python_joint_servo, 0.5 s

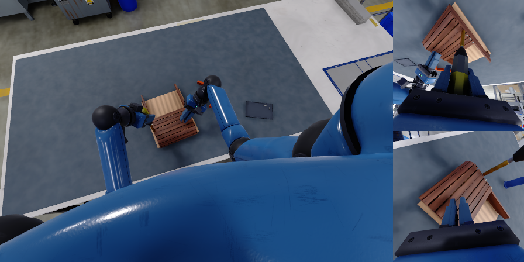R joints -1 12 77 41 -99 24, 467 -65 86, -18 65 -74, 40 74 54, 11. L joints -9 -5 125 18 -94 -31, 459 84 220, 37 -38 -85, 71 70 0, 38. Torso joints 740. Base. Camera 85 -16 880, 35 -10 -93, -28 -96 0
right.servo_j([-0.013, 0.201, 1.349, 0.718, -1.720, 0.414])
right.gripper.move(0.011)
left.servo_j([-0.158, -0.079, 2.184, 0.322, -1.638, -0.533])
left.gripper.move(0.038)
torso.move(0.740)
base.move(0.000, 0.000, 0.000)

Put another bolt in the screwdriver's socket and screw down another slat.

right.servo_j([-0.013, 0.200, 1.350, 0.718, -1.720, 0.414])
left.servo_j([-0.153, -0.074, 2.180, 0.326, -1.640, -0.536])
left.gripper.move(0.028)
